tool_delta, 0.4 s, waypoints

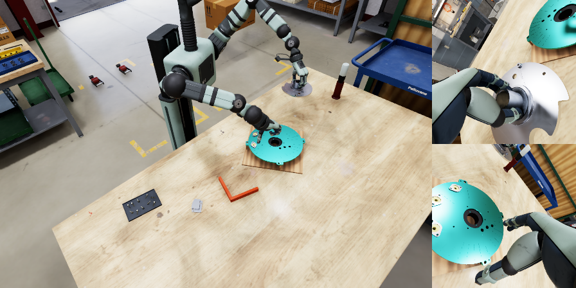R 165 807 804, 0 100 0, 85 0 53, 81, tips 12 -10 103, 20 89 104, 5 89 105, -8 34 55. L 366 805 1172, 0 100 1, -48 -1 88, 27, tips 14 -18 104, 20 -57 105, 6 -58 105, -9 -36 47. Base. Camera 983, -5 72 69, 100 7 0

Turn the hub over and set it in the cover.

R503499497497500500493t500507501i500493501m500492500r500500499 L504498495497500496486t501479494i498512496m499509497r500501501 B500500500
